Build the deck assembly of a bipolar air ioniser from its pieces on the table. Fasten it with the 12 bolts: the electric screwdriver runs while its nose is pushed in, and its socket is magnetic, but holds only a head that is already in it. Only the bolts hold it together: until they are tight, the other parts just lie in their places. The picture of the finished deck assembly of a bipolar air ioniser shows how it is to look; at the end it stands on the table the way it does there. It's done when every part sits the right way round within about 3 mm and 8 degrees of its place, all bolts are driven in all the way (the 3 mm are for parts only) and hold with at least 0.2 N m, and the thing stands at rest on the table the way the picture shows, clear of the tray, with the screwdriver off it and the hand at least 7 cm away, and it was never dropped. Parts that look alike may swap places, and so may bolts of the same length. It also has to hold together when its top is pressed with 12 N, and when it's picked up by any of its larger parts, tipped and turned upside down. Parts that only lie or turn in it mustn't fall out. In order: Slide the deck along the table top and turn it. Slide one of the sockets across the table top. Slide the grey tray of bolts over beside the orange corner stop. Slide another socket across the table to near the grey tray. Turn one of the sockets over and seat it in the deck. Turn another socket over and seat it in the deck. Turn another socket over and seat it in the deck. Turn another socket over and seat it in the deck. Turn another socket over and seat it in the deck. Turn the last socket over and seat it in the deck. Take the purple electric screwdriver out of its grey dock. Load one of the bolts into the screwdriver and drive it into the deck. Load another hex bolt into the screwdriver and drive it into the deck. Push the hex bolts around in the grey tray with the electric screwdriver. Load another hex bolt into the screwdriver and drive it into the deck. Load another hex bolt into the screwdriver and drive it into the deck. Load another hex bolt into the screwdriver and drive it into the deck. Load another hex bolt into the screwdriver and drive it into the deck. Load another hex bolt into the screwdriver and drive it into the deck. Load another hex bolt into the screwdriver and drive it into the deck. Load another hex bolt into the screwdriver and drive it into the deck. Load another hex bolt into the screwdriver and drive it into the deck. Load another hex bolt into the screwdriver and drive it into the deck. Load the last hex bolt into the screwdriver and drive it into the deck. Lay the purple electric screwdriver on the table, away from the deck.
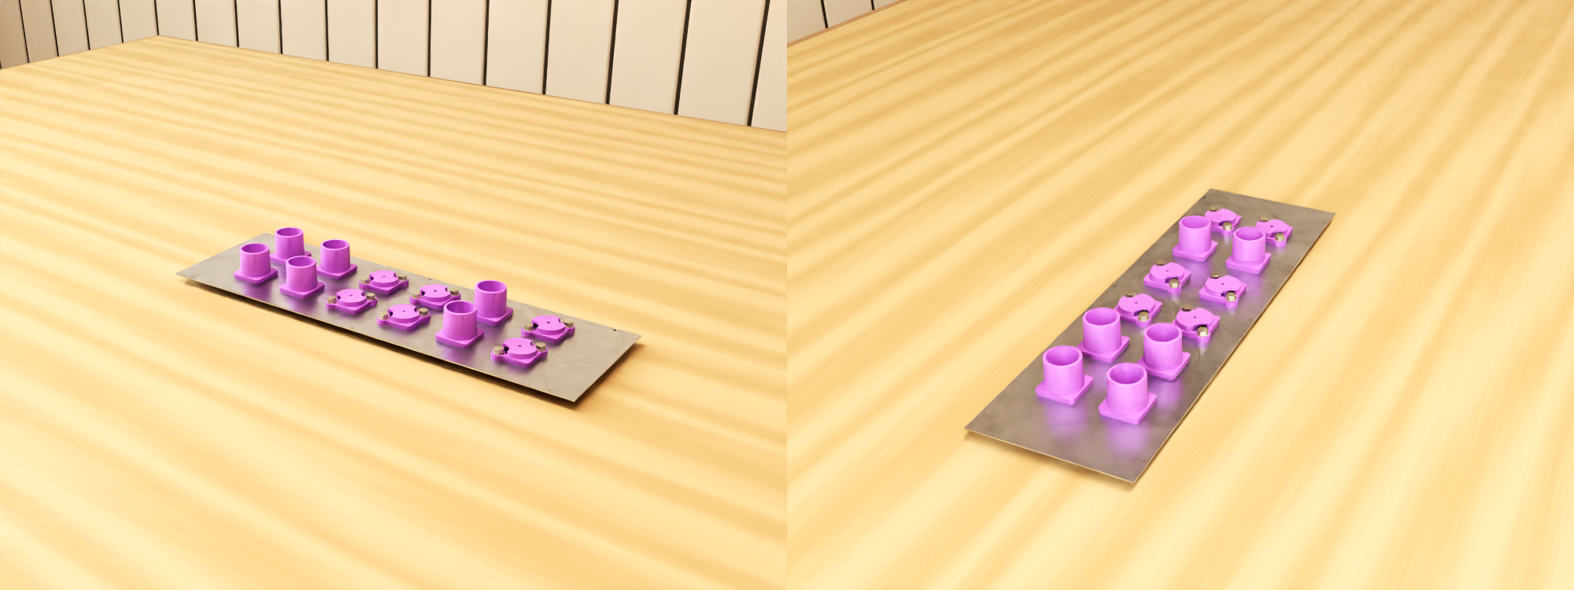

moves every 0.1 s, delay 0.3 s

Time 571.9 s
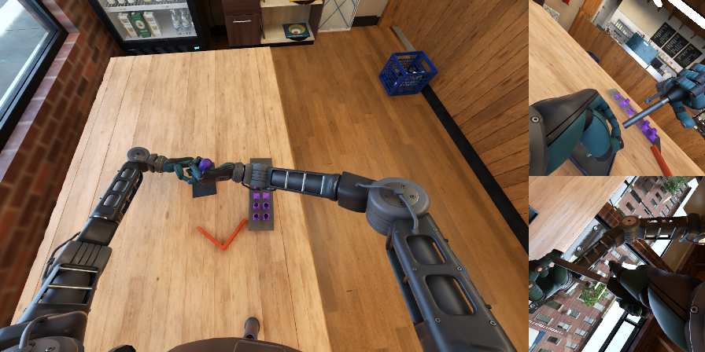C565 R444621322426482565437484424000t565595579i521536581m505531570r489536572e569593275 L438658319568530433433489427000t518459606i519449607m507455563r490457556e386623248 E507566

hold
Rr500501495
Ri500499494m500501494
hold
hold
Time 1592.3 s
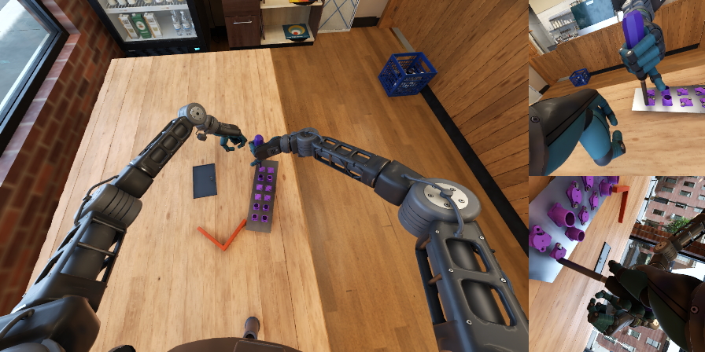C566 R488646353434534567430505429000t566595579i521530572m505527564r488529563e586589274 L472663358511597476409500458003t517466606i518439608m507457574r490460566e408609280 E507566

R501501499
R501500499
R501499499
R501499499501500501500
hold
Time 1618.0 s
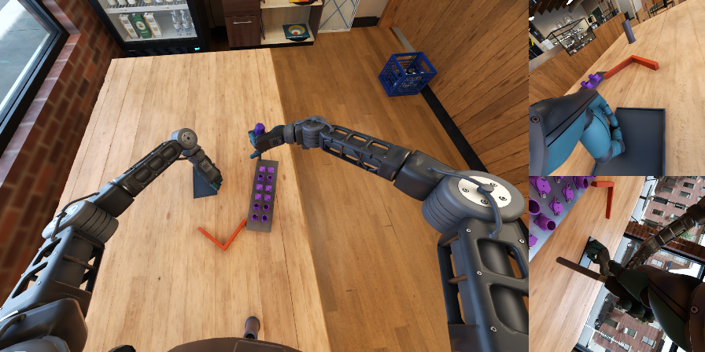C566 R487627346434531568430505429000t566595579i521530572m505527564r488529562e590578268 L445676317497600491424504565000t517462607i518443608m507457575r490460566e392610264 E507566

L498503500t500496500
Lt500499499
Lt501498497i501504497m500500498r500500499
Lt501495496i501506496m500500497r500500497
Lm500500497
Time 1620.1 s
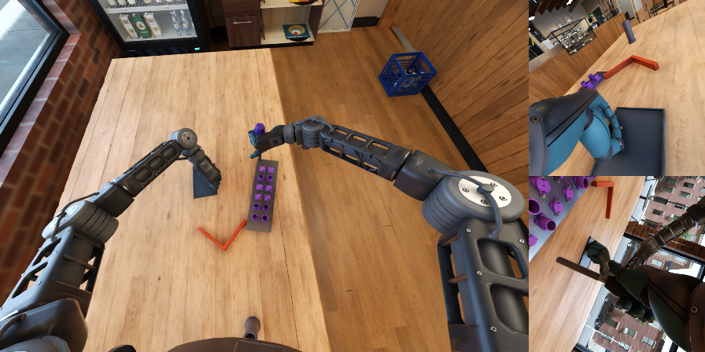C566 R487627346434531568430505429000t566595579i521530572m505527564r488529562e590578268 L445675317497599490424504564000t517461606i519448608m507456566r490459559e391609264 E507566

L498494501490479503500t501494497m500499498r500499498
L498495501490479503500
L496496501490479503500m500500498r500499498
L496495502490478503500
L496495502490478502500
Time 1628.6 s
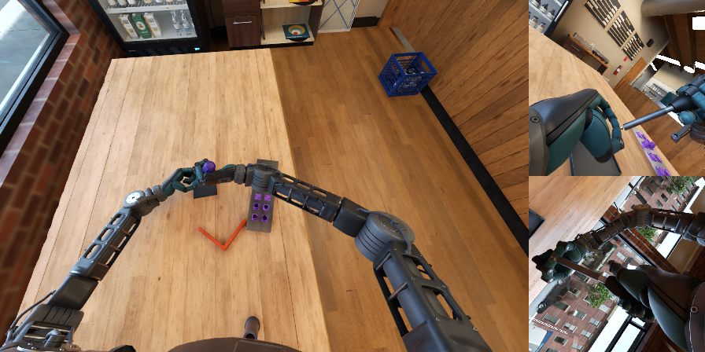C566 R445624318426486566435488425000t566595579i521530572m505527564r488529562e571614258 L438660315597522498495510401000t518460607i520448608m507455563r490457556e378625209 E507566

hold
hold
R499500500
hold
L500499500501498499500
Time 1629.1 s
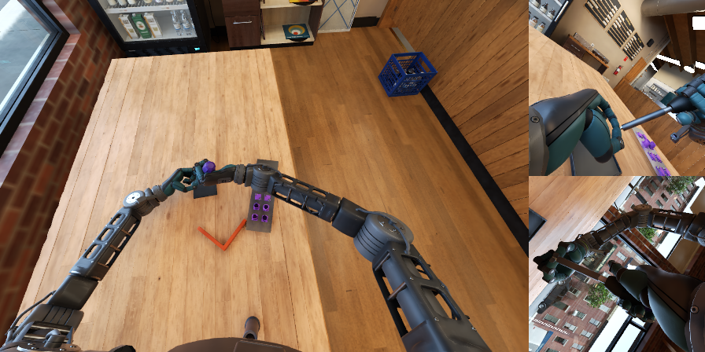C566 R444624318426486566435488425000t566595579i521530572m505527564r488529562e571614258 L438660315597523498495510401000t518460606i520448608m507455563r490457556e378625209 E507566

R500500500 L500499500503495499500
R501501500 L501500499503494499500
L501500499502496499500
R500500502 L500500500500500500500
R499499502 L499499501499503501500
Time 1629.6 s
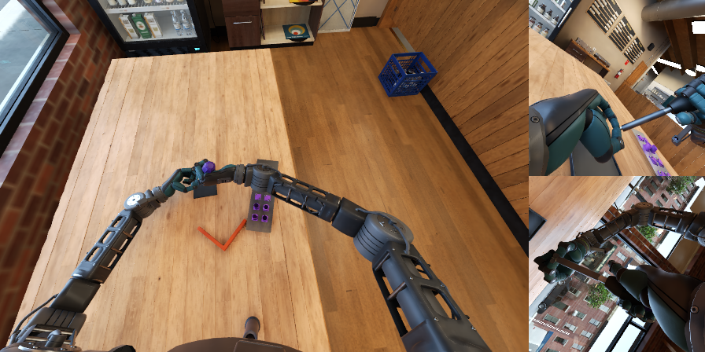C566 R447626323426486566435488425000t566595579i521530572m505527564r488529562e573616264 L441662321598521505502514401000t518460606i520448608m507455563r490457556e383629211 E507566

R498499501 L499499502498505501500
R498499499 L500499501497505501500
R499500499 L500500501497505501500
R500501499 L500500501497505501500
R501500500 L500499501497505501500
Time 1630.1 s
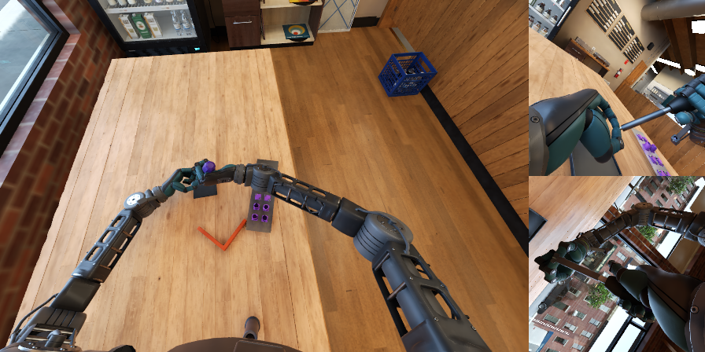C566 R444624318426486566435488425000t566595579i521530572m505527564r488529562e570615258 L438659315598522499496511401000t518460606i520448608m507455563r490457556e379625208 E507566

R501500501 L500499501498505501500
R500500501 L500499501499503501500
R499500501
R499499501
hold
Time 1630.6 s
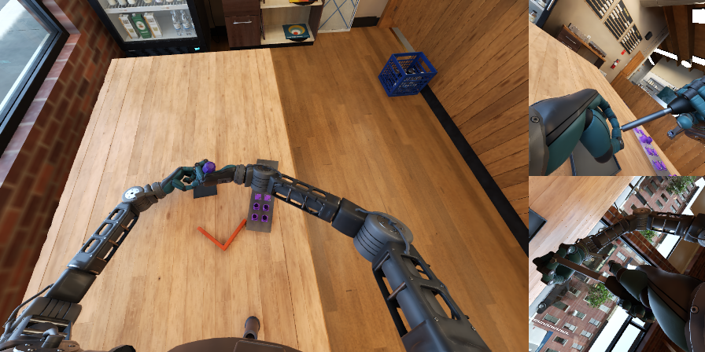C566 R444624318426486566435488425000t566595579i521530572m505527564r488529562e571615258 L438660315597523490488507401000t518460606i520448608m507455563r490457556e377623213 E507566

R501498501
R502497500
R502495500 Lt501494496
R502494499
R503494500
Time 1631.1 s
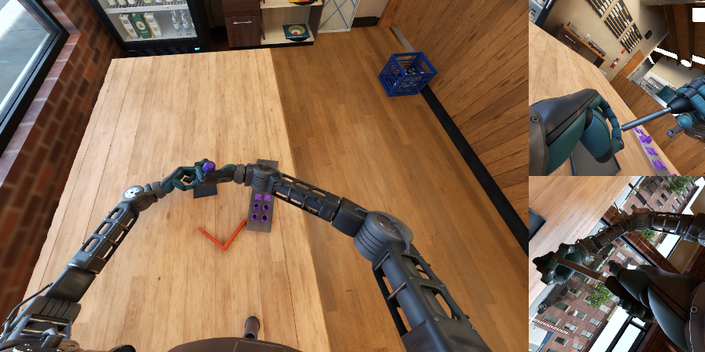C566 R445624318426486566435488425000t566595579i521530572m505527564r488529562e571614258 L438659315597523489488507401000t518460606i520448608m507455563r490457556e377623213 E507566

R503495500
hold
R500498500 L500501500
hold
L500500500
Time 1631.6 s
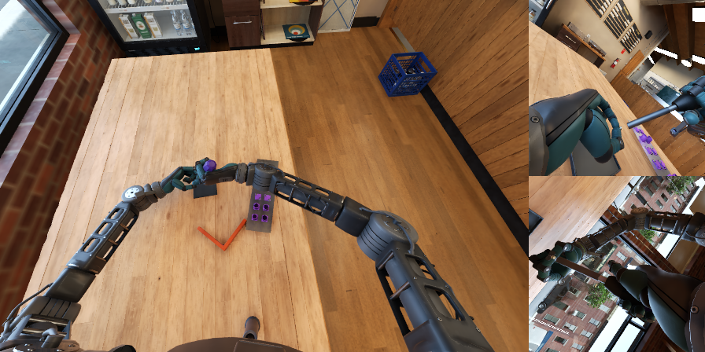C566 R446621318426486566435488425000t566595579i521530572m505527564r488529562e573614258 L438659315597524490488507401000t518460606i520448608m507455563r490457556e376623213 E507566

hold
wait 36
R499502501 L500500500501498500500
R497504501 L500500499502496499500t500494496
R497505500 L500500499502496499500
R498504500 L500499500502496499500
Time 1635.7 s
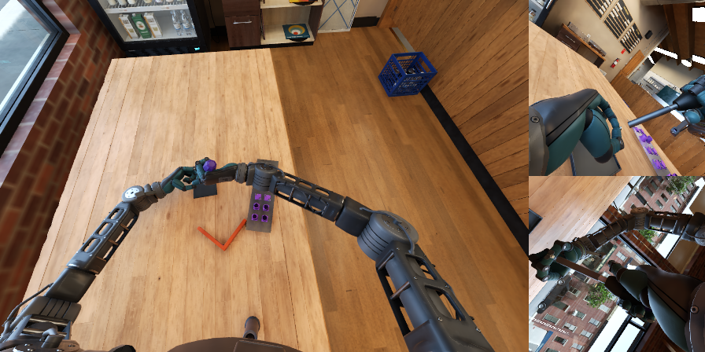C566 R446622318426486566435488425000t566595579i521530572m505527564r488529562e572614258 L438659315597524491489507401000t518460606i520448608m507455563r490457556e377623212 E507566

R499502501
L500500500
Lt501494496
hold
hold
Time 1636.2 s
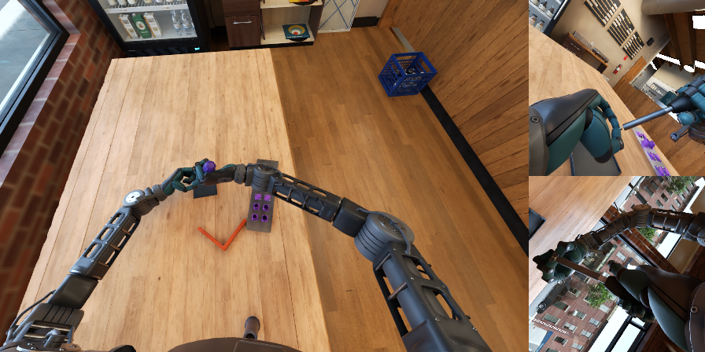C566 R445623318426486566435488425000t566595579i521530572m505527564r488529562e571614258 L438659315597522496494510401000t518460606i520448608m507455563r490457556e378625209 E507566

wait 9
R499500500
R498500500
R498501501
hold
R499500500
R499500500
hold
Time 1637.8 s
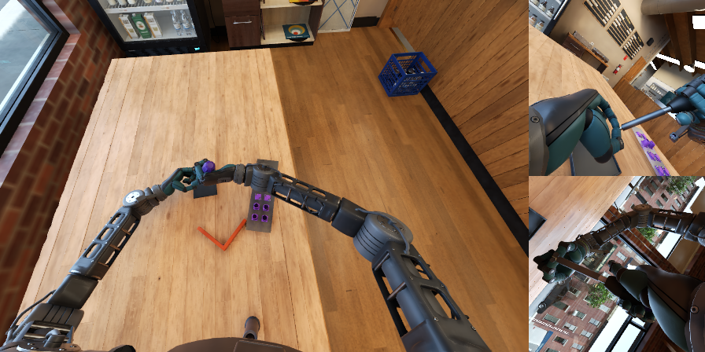C566 R444624318426486566435488425000t566595579i521530572m505527564r488529562e570615258 L438659315597522496494510401000t518460606i520448608m507455563r490457556e378625209 E507566

R499500501
hold
R500500500
L501500500499502500500
L501500501498505501500
R500500500 L500500502497506501500
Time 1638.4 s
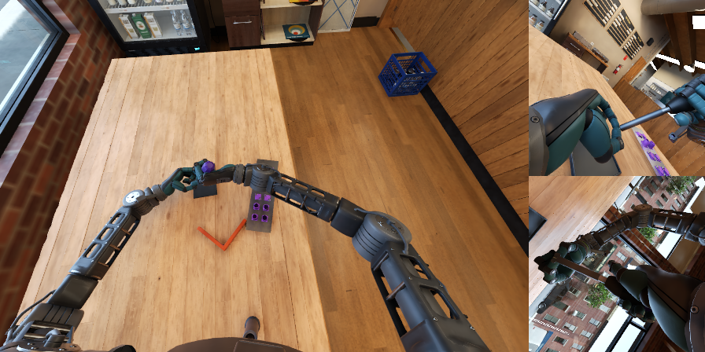C566 R444624318426486566435488425000t566595579i521530572m505527564r488529562e570615258 L438659315597522496494510401000t518460606i520448608m507455563r490457556e378625209 E507566

R500500501 L499500501497506501500
L500500500499502501500
R500499501 L500500500501497500500
L500500499503495499500
R499499499 L500500499503495499500
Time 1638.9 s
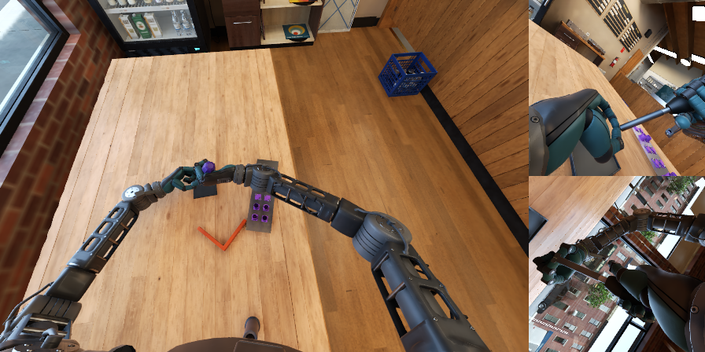C566 R446626324426486566435488425000t566595579i521530572m505527564r488529562e572617264 L440661321596524488486506401000t518461606i520448608m507455563r490457556e379625219 E507566

L500500500502495499500
R500499499 L500500500502495499500
R501500500 L500501500503495499500
R501500501 L500500500503495499500
L500500500502495499500
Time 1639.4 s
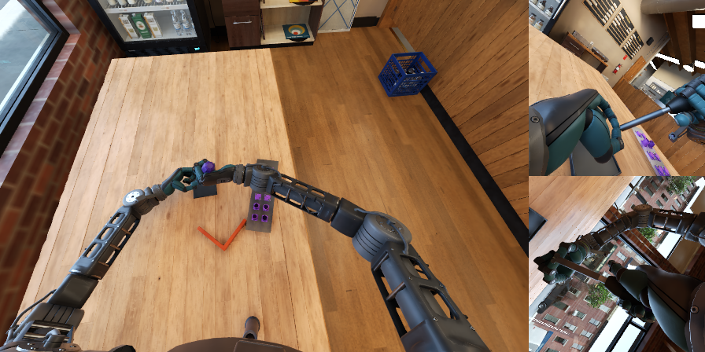C566 R444624318426486566435488425000t566595579i521530572m505527564r488529562e570615258 L438659315597522498496510401000t518461606i520448608m507455563r490457556e379625208 E507566

R499499502 L499500500502496499500
R499499501
R499499500 L500500500501499500500
hold
R500498499
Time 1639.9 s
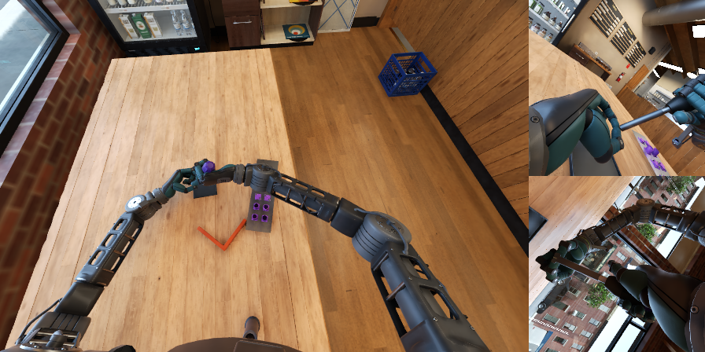C566 R444624318426486566435488425000t566595579i521530572m505527564r488529562e570615258 L438659316598521506503514401000t518460606i520448608m507455563r490457556e382628204 E507566

R501497499
R501496499
R502495499
R502494499
R502494499
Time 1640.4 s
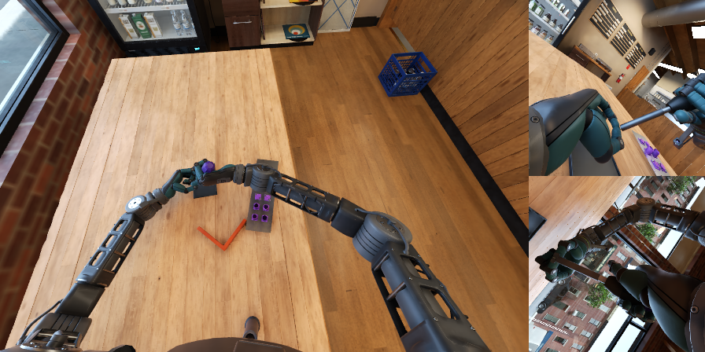C566 R444624318426486566435488425000t566595579i521530572m505527564r488529562e570615258 L438659315598521507503515401000t518460606i520448608m507455563r490457556e382628204 E507566

R503496500 Lt500495498i500505497
R502497500
hold
L500500500
hold
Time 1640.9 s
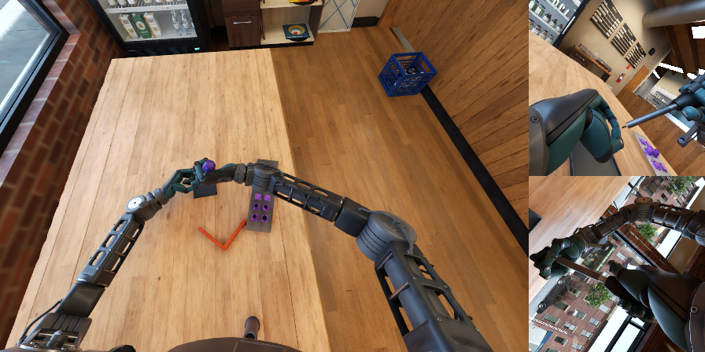C566 R445621317426486566435488425000t566595579i521530572m505527564r488529562e572614258 L438659315598521507503515401000t518459606i519450607m507455563r490457556e382628204 E507566

hold
hold
hold
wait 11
R504499503499500498500 L499500502500501501500i501504498
R515498511497501493500 L498500507502504504500t500499499i500499499m500501503r500502503e493495512
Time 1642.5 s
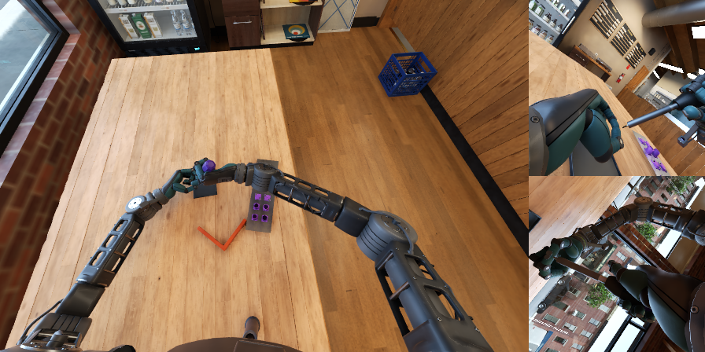C566 R445621317426486566435488425000t566595579i521530572m505527564r488529562e572614258 L438659315598521507503515401000t518459606i519450607m507455563r490457556e382628204 E507566

R527497519495501489500 L501499513504507508500t500504500i499493500m500501507r500503507
R536499525494501485500 L513498519506511512500t500507501i499491501r500501506
R540502526493501483500 L523498520507514515500t500506501i499493501r500501506
R541505527493502482500e521446515 L526498520507515517500m499500502r500500504
R541507526493502483500 L526499520507515517500m499500502
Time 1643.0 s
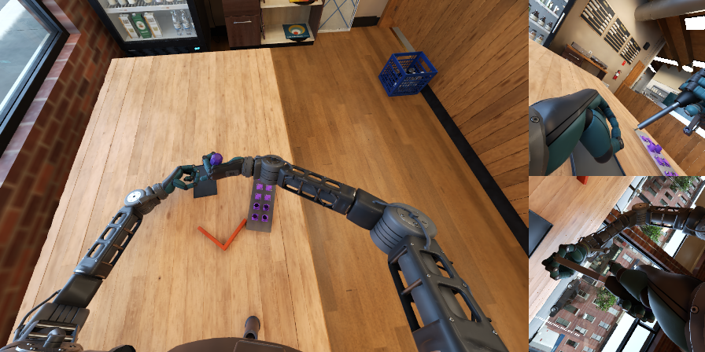C566 R455621324426501568433493426000t566595579i521530572m505527564r488529562e581602263 L440660320595531498491520402000t518463606i519443607m507457569r490459562e380626213 E507566

R543508526494502485500 L525498520507515517500m500500502
R545511525495501488500 L525498520508515517500m500500502
R545514523496500493500e508484499 L525499520508515517500m500500502
R541516519498500496500 L526500520507515516500m500500502
R537518515 L526499520507515516500
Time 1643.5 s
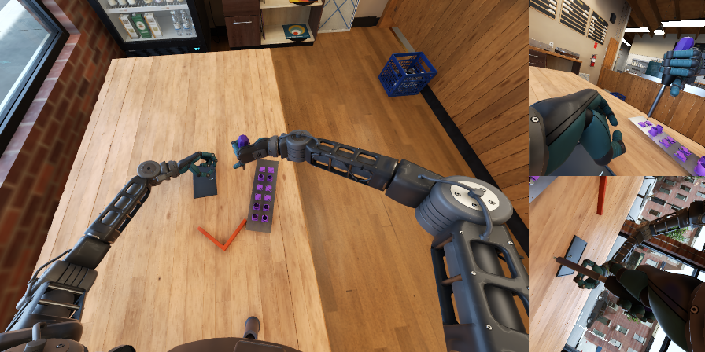C566 R479627338432528568430504429000t566595579i521530572m505527564r488529562e591580267 L453660330577560479457525413003t518466607i518440608m506457572r490459566e381622235 E507566

R530520510 L526499519508515517500
R517519505 L526499519508515517500
R505515502 L526499518508514516500
R499507501 L527498518508514516500
L528499518508515517500
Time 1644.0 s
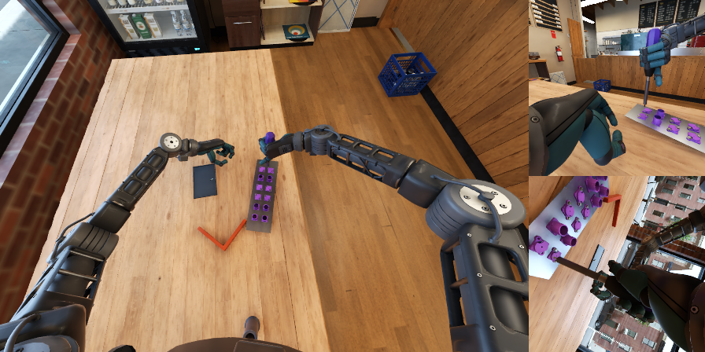C566 R497638345433531568430506429000t566595579i521530572m505527564r488529562e593583265 L466662340547583471428518433003t518466607i518440608m506457574r490459566e392617257 E507566

L529500519508515517500
L524500517506513514500
L512500509503507508500
L503500502
hold
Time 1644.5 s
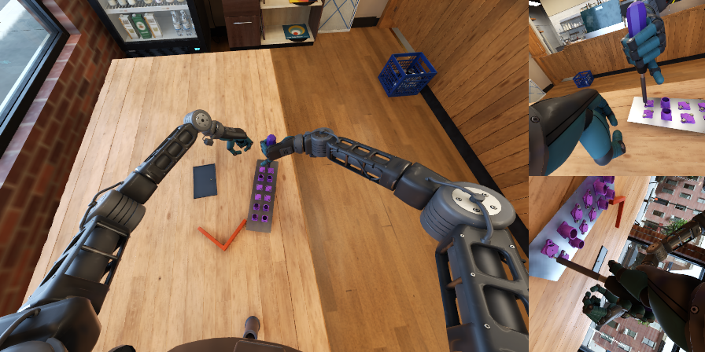C566 R497640345433531568430506429000t566595579i521530572m505527564r488529562e593584265 L480662351512596476409501458003t518466607i518440608m506457574r490459566e410609274 E507566

hold
hold
hold
L499500500
hold
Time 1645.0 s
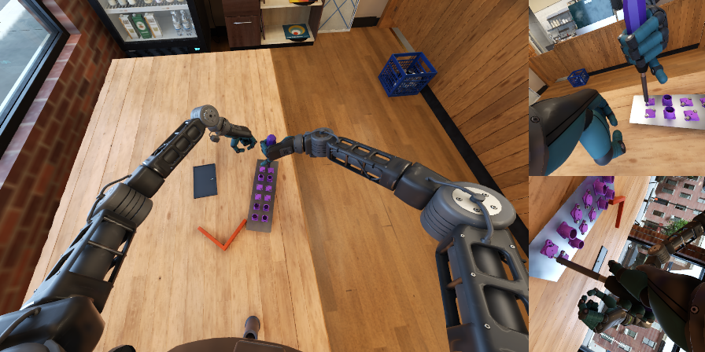C566 R496640345433531568430506429000t566595579i521530572m505527564r488529562e593584265 L480662351511597476409500458003t518466607i518440608m506457574r490459566e412609275 E507566

hold
hold
hold
hold
hold
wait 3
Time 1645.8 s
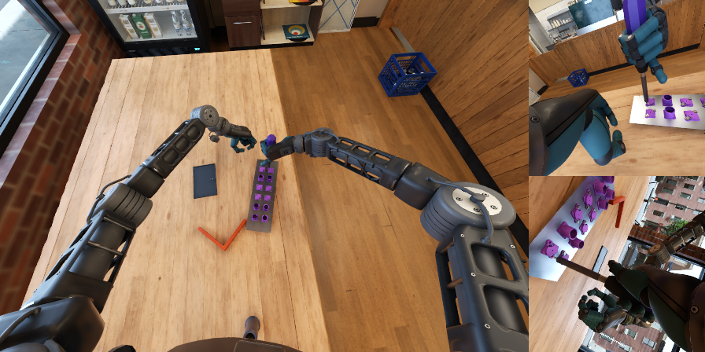C566 R496640345433531568430506429000t566595579i521530572m505527564r488529562e593584265 L480662351511597476409500458003t518466607i518440608m506457574r490459566e412609275 E507566

hold
hold
hold
hold
hold
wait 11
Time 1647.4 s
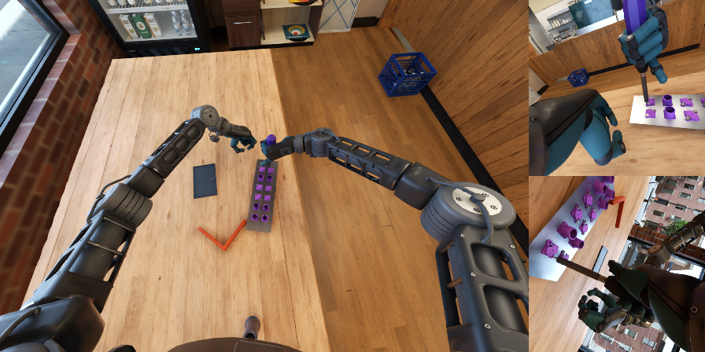C566 R496640345433531568430506429000t566595579i521530572m505527564r488529562e593584265 L480662351511597476409500458003t518466607i518440608m506457574r490459566e412609275 E507566

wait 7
R500500500
R499501500
R499502499
hold
R500501500
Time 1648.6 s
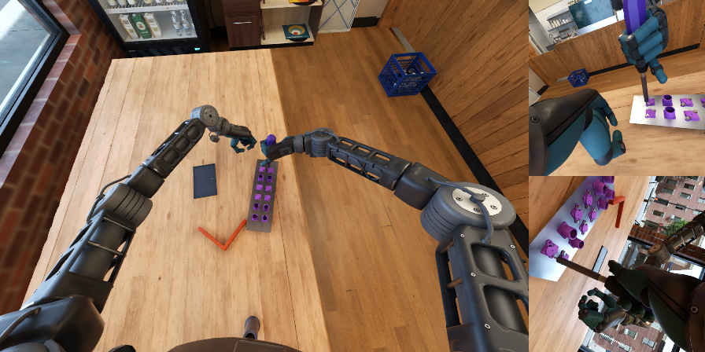C566 R496640345433531568430506429000t566595579i521530572m505527564r488529562e593585265 L480662351511597476409500458003t518466607i518440608m506457574r490459566e412609275 E507566

R500500500
R501500499
R502500500
R502500502
R500500503
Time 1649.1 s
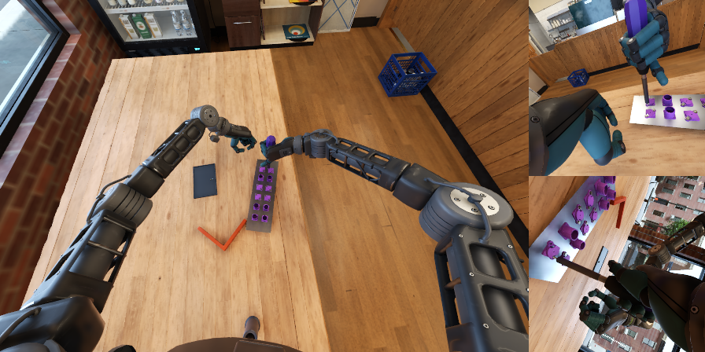C566 R496641345433531568430506429000t566595579i521530572m505527564r488529562e593585265 L480662351511597476409500458003t518466607i518440608m506457574r490459566e412609275 E507566

R498500502
R498500499
R499500497
hold
R501500499
